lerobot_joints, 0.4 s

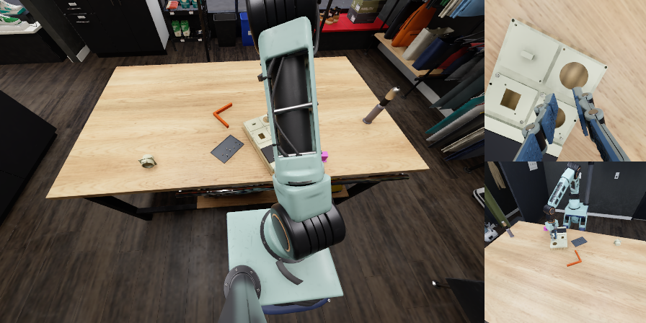R joints -13 42 -29 94 25 51 94, 560 -68 859, 0 0 -100, 88 -48 0, 26. Torso joints 311. Base. Camera -14 129 1430, 50 -5 -87, -9 -100 0
{"j1.pos": -13.4, "j2.pos": 41.8, "j3.pos": -29.2, "j4.pos": 93.6, "j5.pos": 24.7, "j6.pos": 50.9, "j7.pos": 93.6, "grip.pos": 19, "t1.pos": 310.5, "forward.pos": 0.0, "left.pos": 0.0, "turn_left.pos": 0.0}

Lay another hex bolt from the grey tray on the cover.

{"j1.pos": -15.9, "j2.pos": 35.8, "j3.pos": -21.3, "j4.pos": 101.2, "j5.pos": 17.0, "j6.pos": 46.2, "j7.pos": 70.3, "grip.pos": 22, "t1.pos": 310.5, "forward.pos": 0.0, "left.pos": 0.2, "turn_left.pos": 0.0}
